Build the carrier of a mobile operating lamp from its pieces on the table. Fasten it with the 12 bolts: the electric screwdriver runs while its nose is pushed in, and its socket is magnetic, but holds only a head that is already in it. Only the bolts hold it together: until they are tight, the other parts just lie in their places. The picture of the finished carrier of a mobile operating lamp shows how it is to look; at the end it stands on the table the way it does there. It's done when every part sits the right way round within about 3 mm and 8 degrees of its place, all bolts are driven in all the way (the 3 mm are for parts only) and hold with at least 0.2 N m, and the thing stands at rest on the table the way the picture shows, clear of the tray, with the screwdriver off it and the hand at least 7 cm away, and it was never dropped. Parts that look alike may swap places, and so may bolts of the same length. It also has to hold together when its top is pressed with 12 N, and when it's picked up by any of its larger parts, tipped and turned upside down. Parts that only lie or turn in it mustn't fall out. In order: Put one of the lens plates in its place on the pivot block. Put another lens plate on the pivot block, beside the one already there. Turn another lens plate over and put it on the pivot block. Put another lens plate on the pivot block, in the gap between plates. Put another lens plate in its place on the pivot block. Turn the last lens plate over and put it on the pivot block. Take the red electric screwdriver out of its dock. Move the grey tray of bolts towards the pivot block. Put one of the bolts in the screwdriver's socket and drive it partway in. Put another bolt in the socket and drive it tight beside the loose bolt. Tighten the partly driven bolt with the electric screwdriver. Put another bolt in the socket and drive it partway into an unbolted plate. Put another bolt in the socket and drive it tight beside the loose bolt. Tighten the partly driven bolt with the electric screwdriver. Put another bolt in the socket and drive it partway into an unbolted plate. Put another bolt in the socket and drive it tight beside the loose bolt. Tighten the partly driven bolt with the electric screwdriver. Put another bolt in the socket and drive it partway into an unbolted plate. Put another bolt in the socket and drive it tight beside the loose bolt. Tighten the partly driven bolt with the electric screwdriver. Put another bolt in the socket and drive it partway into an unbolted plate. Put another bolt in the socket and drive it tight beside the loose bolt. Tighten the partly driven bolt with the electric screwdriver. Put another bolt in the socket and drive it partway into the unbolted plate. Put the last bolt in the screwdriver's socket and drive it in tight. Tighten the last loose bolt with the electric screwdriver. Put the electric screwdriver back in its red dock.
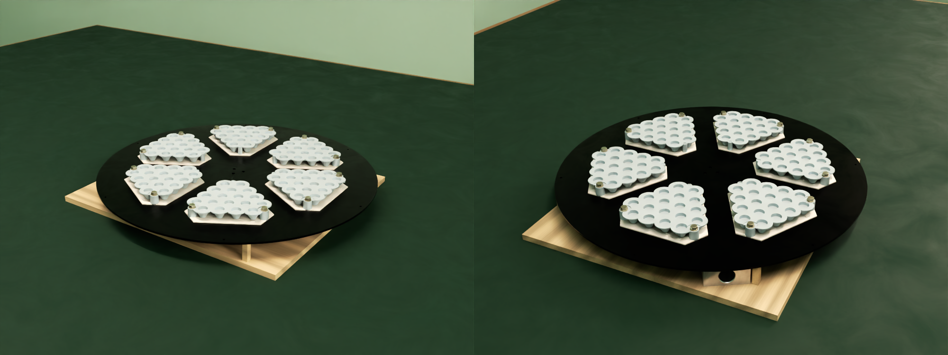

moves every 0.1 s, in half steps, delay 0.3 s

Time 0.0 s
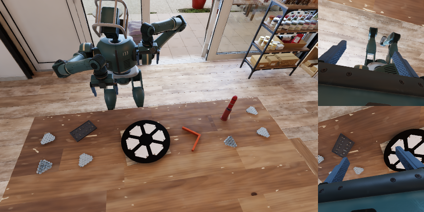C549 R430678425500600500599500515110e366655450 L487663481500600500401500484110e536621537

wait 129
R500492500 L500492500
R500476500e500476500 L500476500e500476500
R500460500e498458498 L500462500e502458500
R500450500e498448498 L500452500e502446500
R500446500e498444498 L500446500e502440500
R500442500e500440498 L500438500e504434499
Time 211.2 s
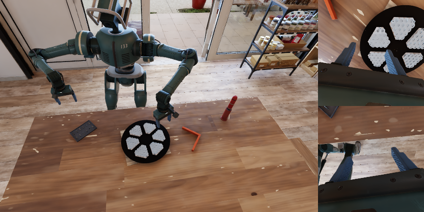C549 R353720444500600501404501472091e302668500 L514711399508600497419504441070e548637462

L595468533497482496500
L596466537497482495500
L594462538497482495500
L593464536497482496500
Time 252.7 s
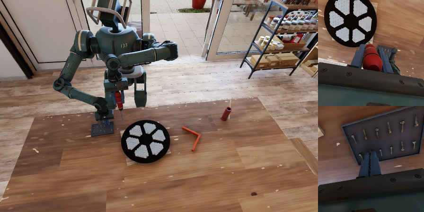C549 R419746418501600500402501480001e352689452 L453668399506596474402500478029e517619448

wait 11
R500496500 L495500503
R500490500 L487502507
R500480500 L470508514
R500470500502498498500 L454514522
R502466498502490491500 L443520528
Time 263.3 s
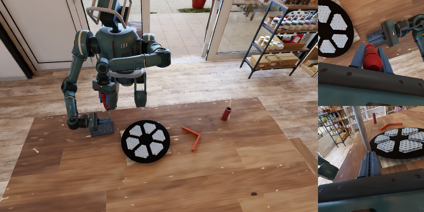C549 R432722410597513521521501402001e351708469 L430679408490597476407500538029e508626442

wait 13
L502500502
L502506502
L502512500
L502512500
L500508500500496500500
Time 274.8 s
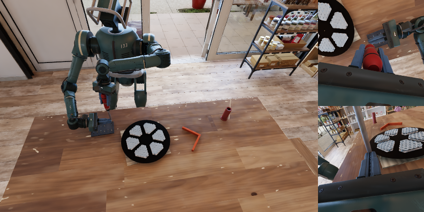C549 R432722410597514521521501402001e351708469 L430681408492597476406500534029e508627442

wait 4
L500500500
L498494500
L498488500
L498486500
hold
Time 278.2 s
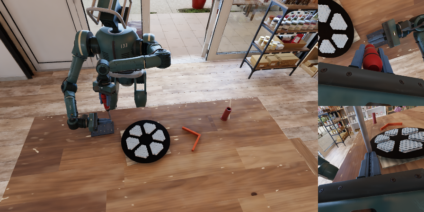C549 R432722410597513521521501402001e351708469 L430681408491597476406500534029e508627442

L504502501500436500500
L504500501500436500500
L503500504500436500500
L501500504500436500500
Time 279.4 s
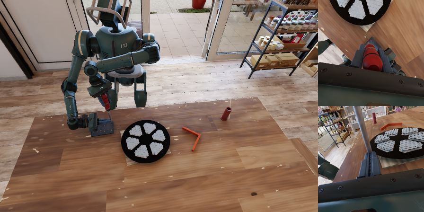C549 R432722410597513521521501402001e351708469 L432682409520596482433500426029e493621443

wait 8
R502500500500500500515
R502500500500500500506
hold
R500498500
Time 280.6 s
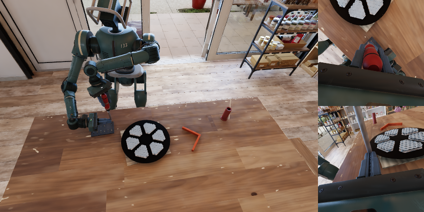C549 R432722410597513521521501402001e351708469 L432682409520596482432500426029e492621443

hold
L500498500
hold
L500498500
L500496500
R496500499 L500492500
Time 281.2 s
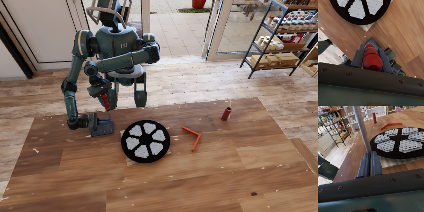C549 R432722410597513521521501402005e351708468 L432682409519597483432500426029e493621443

R489500498498498500505 L500488500
R483502497491498504500 L502482502500502500500
R482504500482496510500 L511482502500506500500
R480508500471494516500 L529486502500512500500
R478512501460490523500 L549494502500520500500
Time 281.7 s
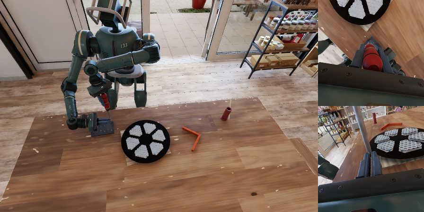C549 R431722410597513521521500402006e351708468 L432680409519597483432500426029e493620443

R476516503450486527500 L566506503502526500500
R476516503447482529500 L577516504502532500500
R478516503449478529500 L583524505502536500500e594514521
R478516501453476528500 L585528505500538500500
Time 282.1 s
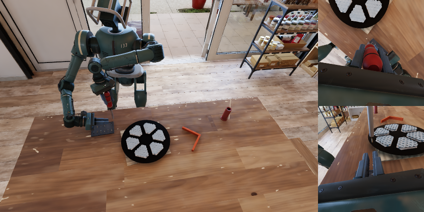C549 R426723410593529521527482405010e346705468 L438678409517597481426500433029e500619444

R476516503453472530500 L581528506500536500500
R476516503454468532500 L575528507500534500500
R474516503456464534500 L565528507500528500500
R474516501460462533500 L552530505500520498500
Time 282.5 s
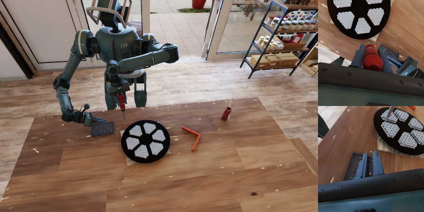C549 R421727411580557518548457423010e341700466 L456683409511597477411500455029e520623448

R472514502462460534500 L533532503500512498500
R472514504465458536500 L516528501500506500500e514510507
R474514501470458535500 L506520501
R475514499474458534500 L500510502
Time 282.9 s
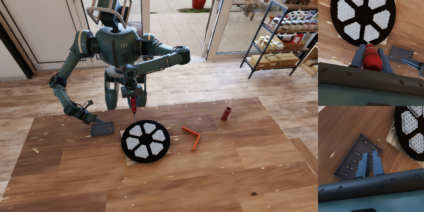C549 R416731411558580514576452456010e338694463 L470690410506597475403500475029e536629454

R475512499477454536500 L500504502
R474512501481454537500
R476516501485458534500 L500498500500502500500
R482520500489466527500
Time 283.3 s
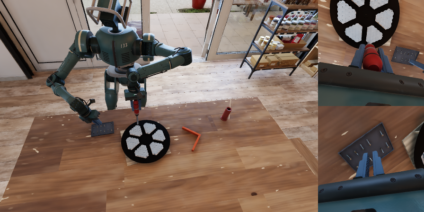C549 R410734412531595507595469494010e338689459 L472695411505597475402500478029e538631455

R488522500493476518500
R492524502496486511500
R496522503
R498516502e503512505
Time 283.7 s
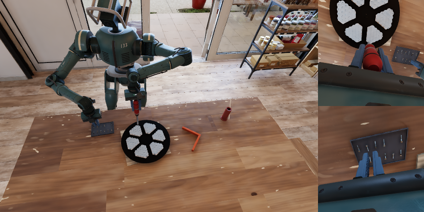C549 R405738412505600502596494527010e341685456 L473695411505597475402500479029e538631455

R500506500500500500500
hold
hold
hold
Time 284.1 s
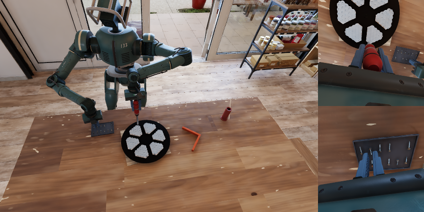C549 R404742412500600500594500533010e342686456 L473695411505597475402500479029e538631455

R500500502
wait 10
L500500500
L500504502
L500504502
L500502502
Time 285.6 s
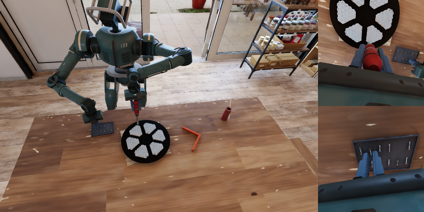C549 R404742413500600500594500533010e342687456 L472695411505597475402500479029e538631455

L500502500
L500502500
L498502500
L498502500
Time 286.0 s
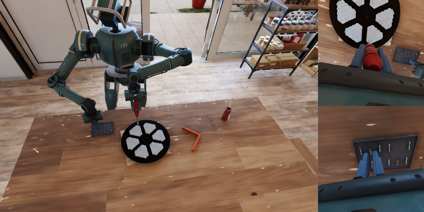C549 R404742413500600500594500533010e342687456 L473696411505597475402500479029e538631455

L498504500
L500506500
hold
L500506502
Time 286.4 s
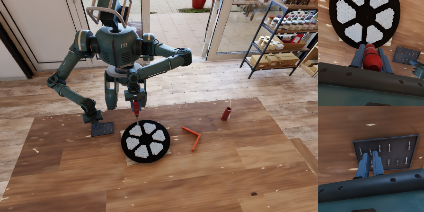C549 R404742413500600500594500533010e342687456 L472696411506597475402500479029e538631454

hold
hold
hold
hold
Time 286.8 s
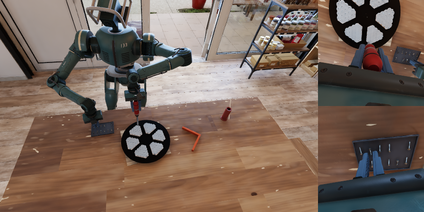C549 R404742413500600500594500533010e342687456 L472697411506597475402500479029e538631454

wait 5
L500504500
L500498500
L500494500
L502496498
R500500500
L500500500
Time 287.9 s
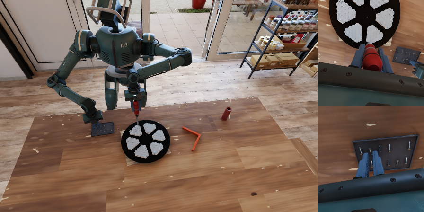C549 R404742413500600500594500533010e342687456 L472696411506597475402500479029e538631455

L500504500
L500506500
hold
hold
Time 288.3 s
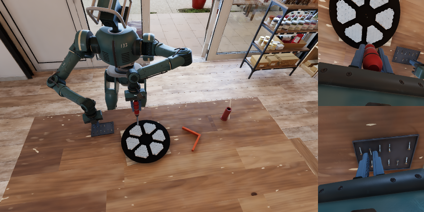C549 R404742412500600500594500533010e342687456 L473696411505597475402500479029e538631455

R500500500
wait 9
L500500500
L500502500
L498504500
L498506502
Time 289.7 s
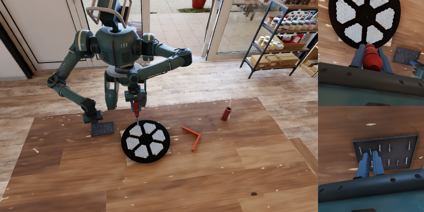C549 R404743412500600500594500533010e342687456 L473697410505597475402500479029e538632454

hold
L500504500
hold
L500504500
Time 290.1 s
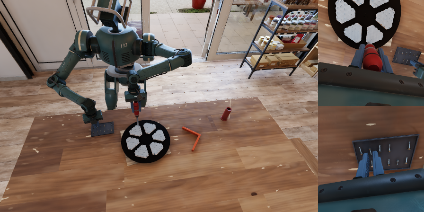C549 R404743412500600500594500533010e342687456 L472698411505597475402500479029e538632454

hold
L500506500
hold
hold
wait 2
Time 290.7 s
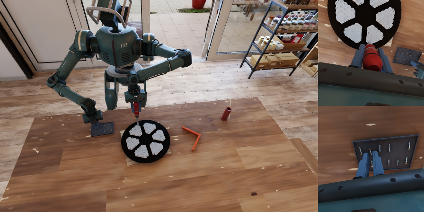C549 R404742412500600500594500533010e342687456 L472699411506597475402500479029e538633454

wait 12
R500502498500502500500 L500506502
R500504498 L502508502
R502508498500504500500 L502510502
R501512496500506500500 L502512502
R502514498
R502514500
R500510500
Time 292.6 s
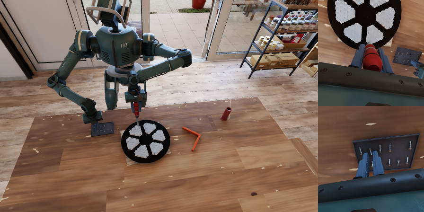C549 R404743412500600500595500531010e343687456 L473699411505597474402500479029e538633454

R500504498
R500502498
hold
R500500500500500500497
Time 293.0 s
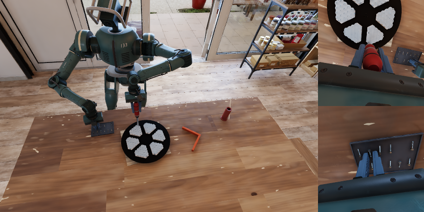C549 R404746412500600500595500530010e343688456 L473699411505597474402500479029e538633454

hold
R498502500 L500508502
hold
hold
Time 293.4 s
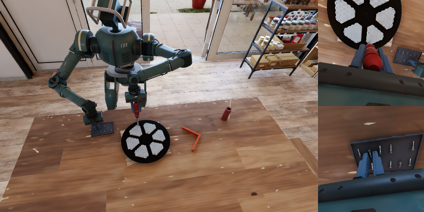C549 R404746412500600500595500530007e343688456 L473700411505597474402500479029e538633454

hold
hold
R500500502
R499500504
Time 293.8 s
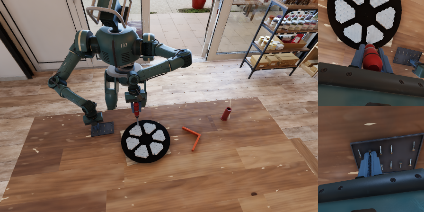C549 R404746412500600500595500530004e343688456 L473700411505596474402500479029e538633454

L500508502
R498502502
hold
hold
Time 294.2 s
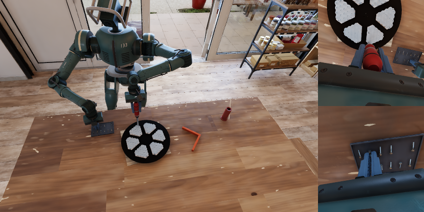C549 R404746412500600500595500530004e343688456 L473700411505596474402500479029e538633454

R500500500500500500495
hold
hold
hold
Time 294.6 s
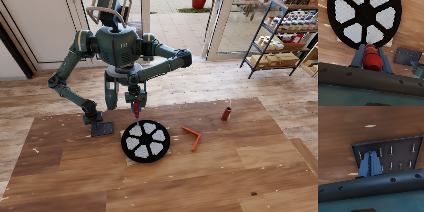C549 R403747413500600500595500530004e342688457 L472700411505596474402500479029e538633454

L502508500
hold
hold
hold
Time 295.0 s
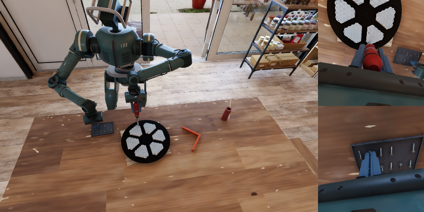C549 R403747413500600500595500530001e342688457 L472700411505596474402500479029e538633454

hold
hold
hold
hold
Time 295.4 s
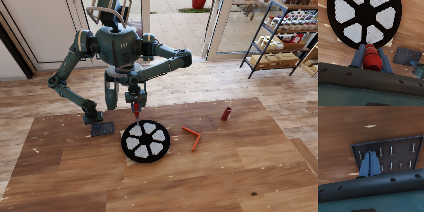C549 R403747413500600500595500530001e342688457 L473700411505597474402500479029e538633454

hold
hold
hold
hold
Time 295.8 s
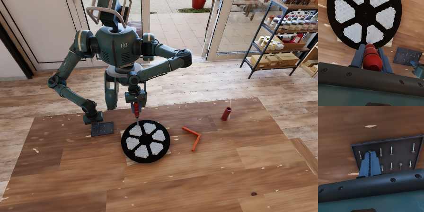C549 R403747413500600500595500530001e342688457 L473700411505597474402500479029e538633454

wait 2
L500504502
L500500502
L500500502502496500500
L500502502502490500500
L500498502502490500500
L500496500
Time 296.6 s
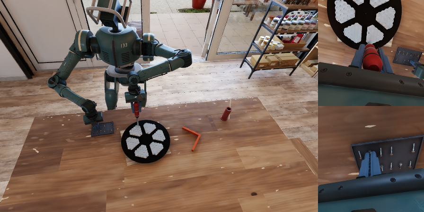C549 R403747413500600500595500530001e342688457 L473700411505596474402500479029e538633454

L500492500
L500488500500500500500
L498486502
hold
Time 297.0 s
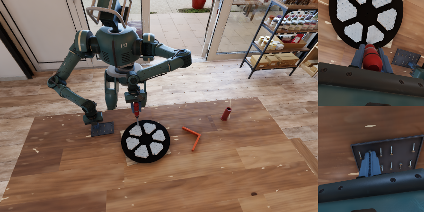C549 R403747413500600500595500530001e342688457 L473700411507597475404500473029e537633454

L500498500
hold
hold
hold
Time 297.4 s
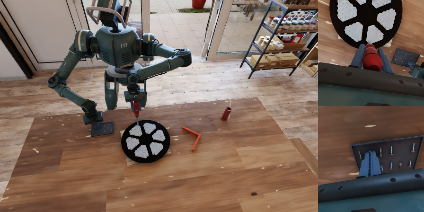C549 R403747413500600500595500530001e342688457 L472698411507597475404500473029e537632454

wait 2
R500498502 L500498500
R500492502 L500492500
R500482500 L498484500
R502472498500502498500 L490472500500504500500
R504468497501506496500 L477464499500510500500
R508470500506516489500 L456460497500518500500e471476490
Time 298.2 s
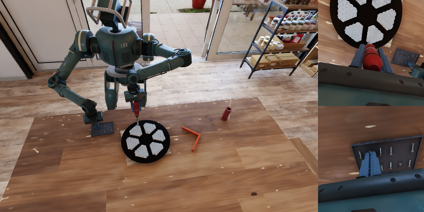C549 R403745413500600500595500530001e342688457 L473697411507597475404500473029e537632454

R515472501510526480500 L438462495502526500500
R522480499514536470500 L421458492502534500500
R528484498517544464500 L410458492500540500500
R533486499520548461500 L407460493498544500500
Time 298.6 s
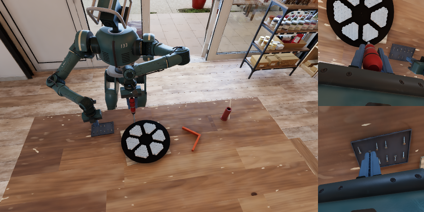C549 R405739413507600502597493521001e341686456 L466690410504597475401500483029e534629453

R535486499527548462500 L407464493498542502500
R535486499531546461500 L412468492498538502500e437488481
R535486499533544462500 L425474493498532500500
R530486498536542466500 L442484496498526500500
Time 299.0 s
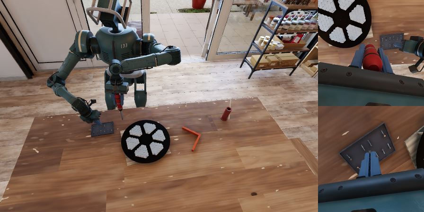C549 R412735412535593509593466486001e339690460 L446681409497597475401500514029e521625447

R530484498538538468500 L461496498498518500500
R528484498542536467500 L482504500
R528484498546534466500 L494504501500502500500
R528482498550530467500 L500502500
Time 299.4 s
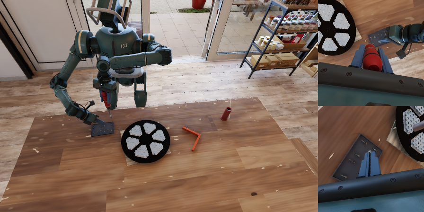C549 R418732412560579514573453451001e339696463 L432677408491597476406500534029e509624444

R530480498552528467500
R528480498552524467500
R526482499553520469500
R524482499550514473500
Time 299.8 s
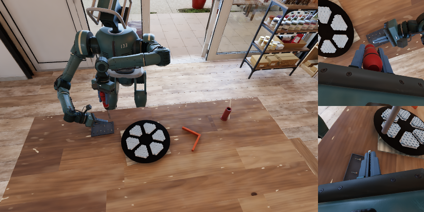C549 R425727411584551520542463417001e342701466 L429678408490597476408500538029e507624443

R520484498542510477500
R514490499529506484500
R508496500516504490500
hold
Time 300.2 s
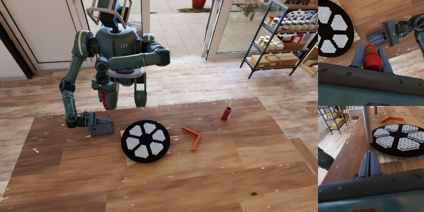C549 R430724410594525521525488404001e348707468 L429678408490597476407500538029e507624443

R500498500502500500500
hold
hold
hold
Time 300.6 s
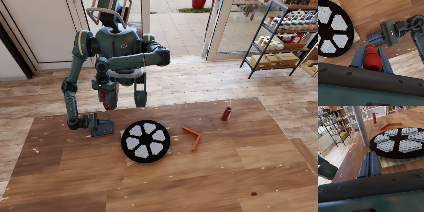C549 R432722410597513521521500402001e351708468 L429678408490597476407500538029e507624443

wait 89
L500502500
L502510500
L504516499
L502516502
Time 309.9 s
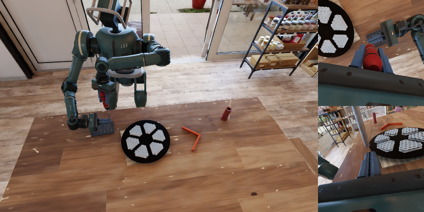C549 R432722410597513521521501402001e351708468 L429678408490597476407500538029e507624443

L502512502
L502506502500502500500
L504504499500488500500
L504502499502462500500
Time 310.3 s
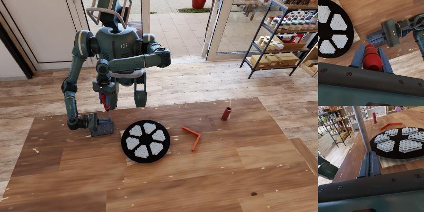C549 R432722410597513521521501402001e351708468 L430681408490597476407500538029e507626442

L504502499502444500500
L504502501500438500500
L504502501500436500500e470480502
L504502501500436500500
